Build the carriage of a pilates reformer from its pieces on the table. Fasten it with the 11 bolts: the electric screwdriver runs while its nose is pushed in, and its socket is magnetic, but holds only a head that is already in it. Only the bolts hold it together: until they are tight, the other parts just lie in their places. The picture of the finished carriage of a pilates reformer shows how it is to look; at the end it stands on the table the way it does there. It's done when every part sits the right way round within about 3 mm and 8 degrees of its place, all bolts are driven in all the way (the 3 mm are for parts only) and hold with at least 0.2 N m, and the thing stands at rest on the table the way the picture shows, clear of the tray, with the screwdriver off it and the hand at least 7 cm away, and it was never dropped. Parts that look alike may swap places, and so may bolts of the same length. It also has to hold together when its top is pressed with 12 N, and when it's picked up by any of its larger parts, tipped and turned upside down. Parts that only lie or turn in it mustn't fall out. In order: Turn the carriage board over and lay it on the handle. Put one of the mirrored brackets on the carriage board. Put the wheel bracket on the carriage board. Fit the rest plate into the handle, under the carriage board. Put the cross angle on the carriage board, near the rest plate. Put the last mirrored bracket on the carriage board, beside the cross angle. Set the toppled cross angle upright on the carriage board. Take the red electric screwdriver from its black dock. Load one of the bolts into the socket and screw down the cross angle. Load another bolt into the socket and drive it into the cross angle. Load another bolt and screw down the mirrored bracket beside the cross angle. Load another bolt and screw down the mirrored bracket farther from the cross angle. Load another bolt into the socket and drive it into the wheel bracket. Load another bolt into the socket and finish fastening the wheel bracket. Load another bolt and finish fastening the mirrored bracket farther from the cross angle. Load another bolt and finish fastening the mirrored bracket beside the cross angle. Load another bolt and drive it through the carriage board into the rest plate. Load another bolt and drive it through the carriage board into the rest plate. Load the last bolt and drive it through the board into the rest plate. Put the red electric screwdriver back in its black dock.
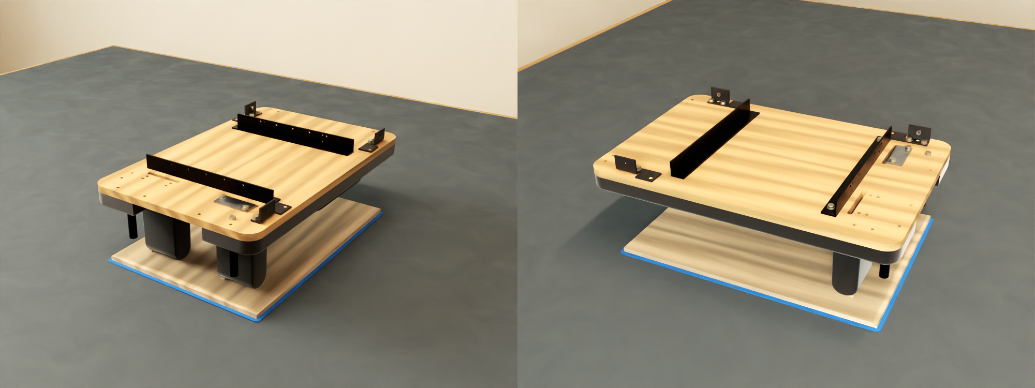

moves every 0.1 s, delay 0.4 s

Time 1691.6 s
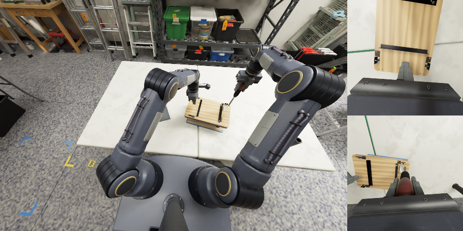C558 R599632377499600501599501490034e580553302 L536664376520598494473500404000e488568321

hold
hold
hold
hold
hold
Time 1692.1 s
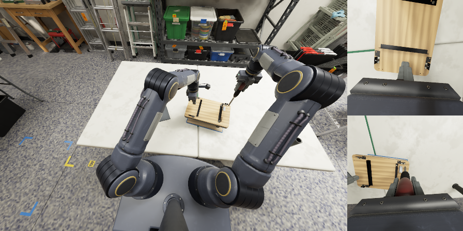C558 R599632377499600501599501490034e580553302 L536664376520598494473500404000e488568321

hold
hold
hold
hold
hold
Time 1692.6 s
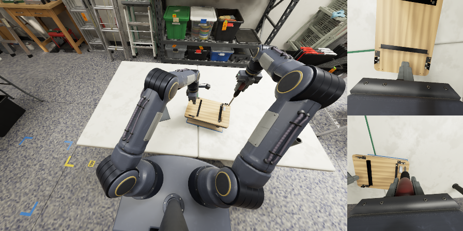C558 R599632377499600501599501490034e580553302 L536664376520598494473500404000e488568321

hold
hold
hold
hold
hold
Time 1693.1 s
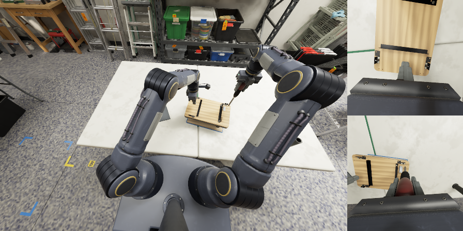C558 R599632377499600501599501490034e580553302 L536664376520598494473500404000e488568321

hold
hold
hold
hold
hold
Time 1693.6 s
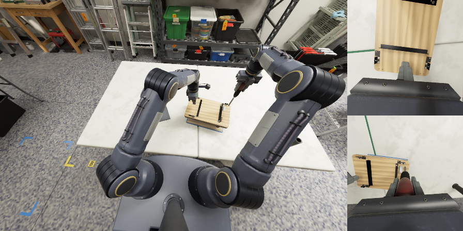C558 R599632377499600501599501490034e580553302 L536664376520598494473500404000e488568321

hold
hold
hold
hold
hold
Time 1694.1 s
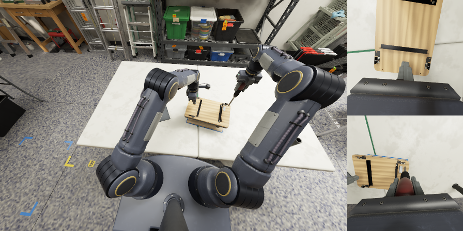C558 R599632377499600501599501490034e580553302 L536664376520598494473500404000e488568321

hold
hold
hold
hold
hold
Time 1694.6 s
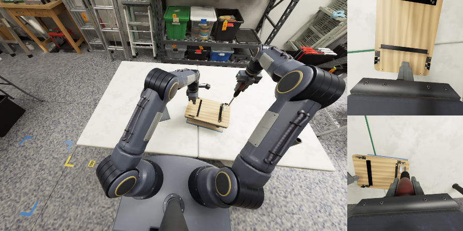C558 R599632377499600501599501490034e580553302 L536664376520598494473500404000e488568321

hold
hold
hold
hold
hold
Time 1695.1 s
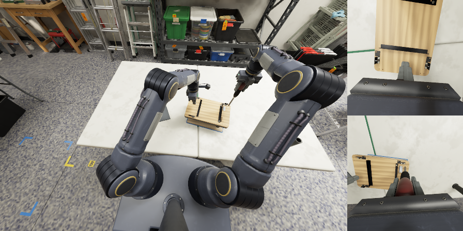C558 R599632377499600501599501490034e580553302 L536664376520598494473500404000e488568321

hold
hold
hold
hold
hold
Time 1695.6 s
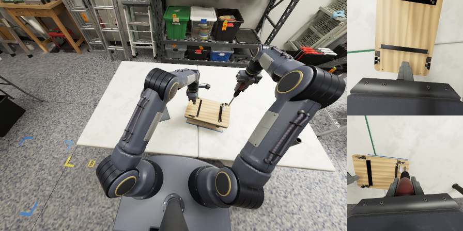C558 R599632377499600501599501490034e580553302 L536664376520598494473500404000e488568321

hold
hold
hold
hold
hold
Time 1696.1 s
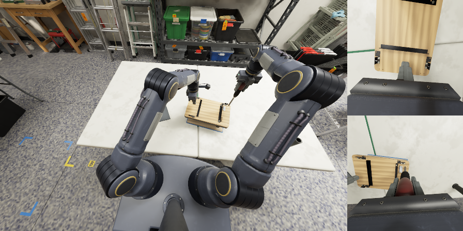C558 R599632377499600501599501490034e580553302 L536664376520598494473500404000e488568321

hold
hold
hold
hold
hold
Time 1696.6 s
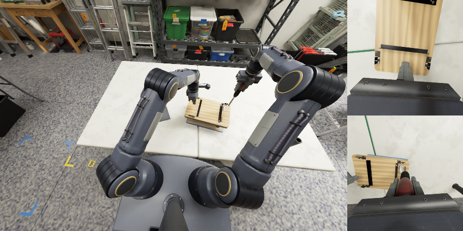C558 R599632377499600501599501490034e580553302 L536664376520598494473500404000e488568321

hold
hold
hold
hold
hold
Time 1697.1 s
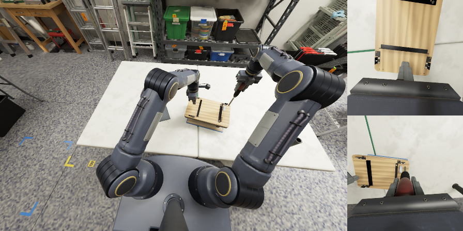C558 R599632377499600501599501490034e580553302 L536664376520598494473500404000e488568321

hold
hold
hold
hold
hold
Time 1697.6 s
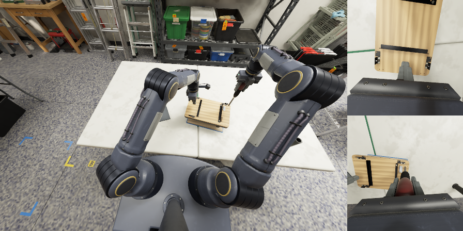C558 R599632377499600501599501490034e580553302 L536664376520598494473500404000e488568321

hold
hold
hold
hold
hold
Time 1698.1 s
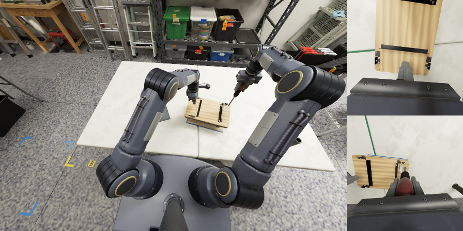C558 R599632377499600501599501490034e580553302 L536664376520598494473500404000e488568321

hold
hold
hold
hold
hold
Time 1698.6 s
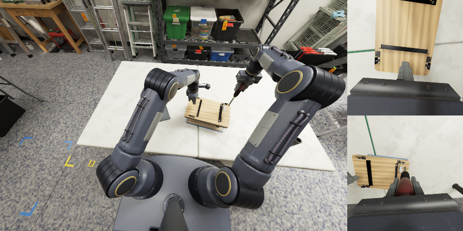C558 R599632377499600501599501490034e580553302 L536664376520598494473500404000e488568321

hold
hold
hold
hold
hold
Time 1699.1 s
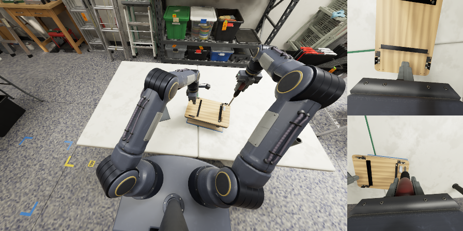C558 R599632377499600501599501490034e580553302 L536664376520598494473500404000e488568321

hold
hold
hold
hold
hold
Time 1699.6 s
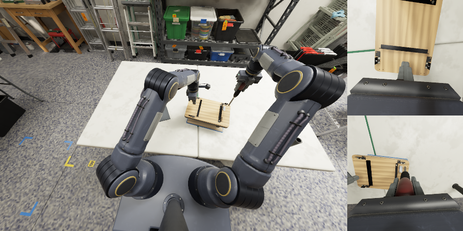C558 R599632377499600501599501490034e580553302 L536664376520598494473500404000e488568321

hold
hold
hold
hold
hold
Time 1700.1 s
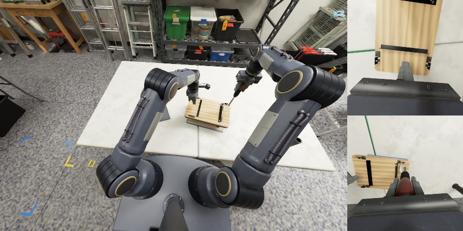C558 R599632377499600501599501490034e580553302 L536664376520598494473500404000e488568321

hold
hold
hold
hold
hold
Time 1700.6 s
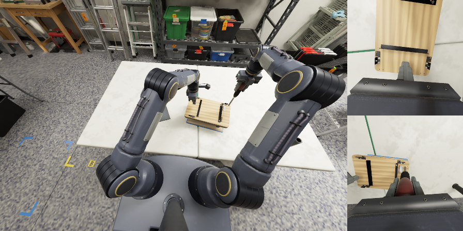C558 R599632377499600501599501490034e580553302 L536664376520598494473500404000e488568321

hold
hold
hold
hold
hold
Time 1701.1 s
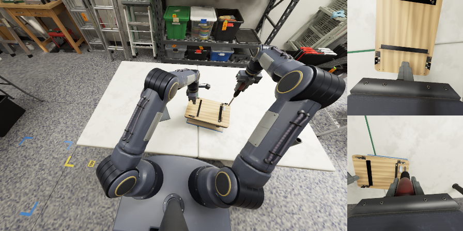C558 R599632377499600501599501490034e580553302 L536664376520598494473500404000e488568321

hold
hold
hold
hold
hold
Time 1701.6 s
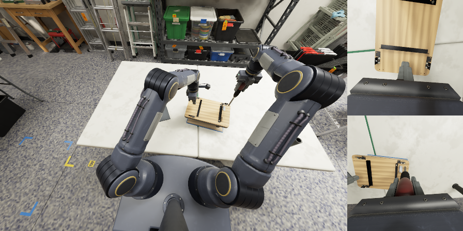C558 R599632377499600501599501490034e580553302 L536664376520598494473500404000e488568321

hold
hold
hold
hold
hold
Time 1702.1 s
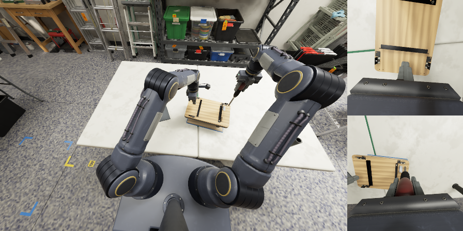C558 R599632377499600501599501490034e580553302 L536664376520598494473500404000e488568321

hold
hold
hold
hold
hold
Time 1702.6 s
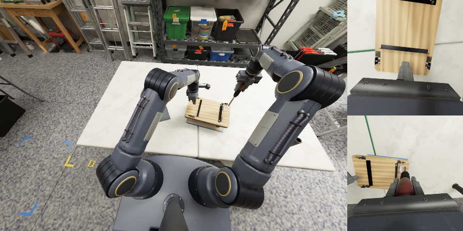C558 R599632377499600501599501490034e580553302 L536664376520598494473500404000e488568321

hold
hold
hold
hold
hold
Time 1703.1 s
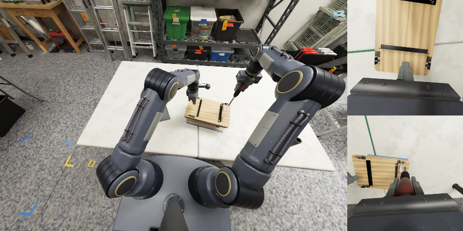C558 R599632377499600501599501490034e580553302 L536664376520598494473500404000e488568321

hold
hold
hold
hold
hold
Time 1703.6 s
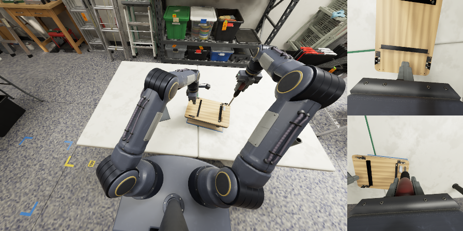C558 R599632377499600501599501490034e580553302 L536664376520598494473500404000e488568321

hold
hold
hold
hold
hold
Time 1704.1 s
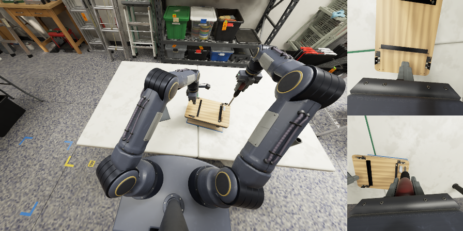C558 R599632377499600501599501490034e580553302 L536664376520598494473500404000e488568321

hold
hold
hold
hold
hold
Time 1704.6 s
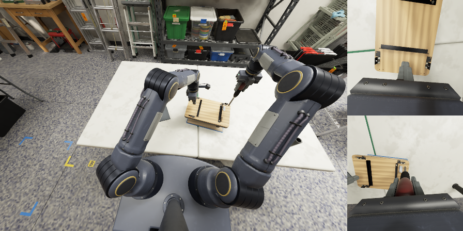C558 R599632377499600501599501490034e580553302 L536664376520598494473500404000e488568321

hold
hold
hold
hold
hold
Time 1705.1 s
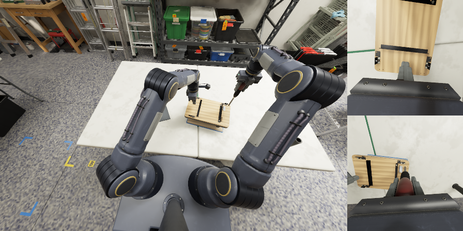C558 R599632377499600501599501490034e580553302 L536664376520598494473500404000e488568321

hold
hold
hold
hold
hold
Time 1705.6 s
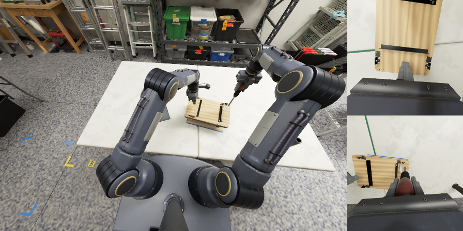C558 R599632377499600501599501490034e580553302 L536664376520598494473500404000e488568321

hold
hold
hold
hold
hold
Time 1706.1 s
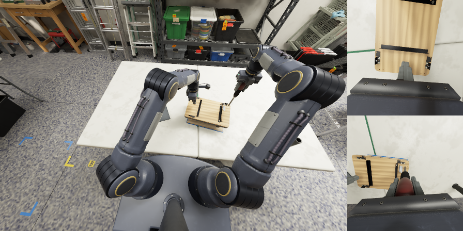C558 R599632377499600501599501490034e580553302 L536664376520598494473500404000e488568321

hold
hold
hold
hold
hold
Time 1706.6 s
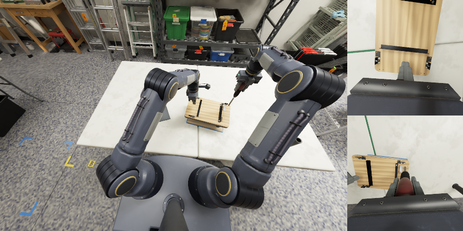C558 R599632377499600501599501490034e580553302 L536664376520598494473500404000e488568321

hold
hold
hold
hold
hold
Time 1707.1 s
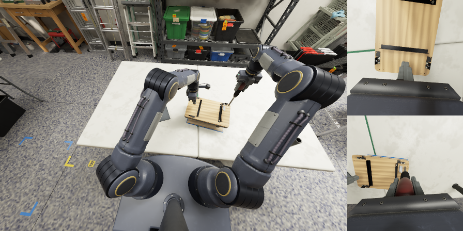C558 R599632377499600501599501490034e580553302 L536664376520598494473500404000e488568321

hold
hold
hold
hold
hold
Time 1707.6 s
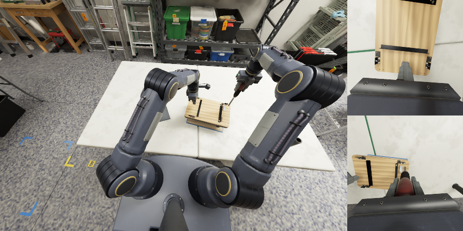C558 R599632377499600501599501490034e580553302 L536664376520598494473500404000e488568321

hold
hold
hold
hold
hold
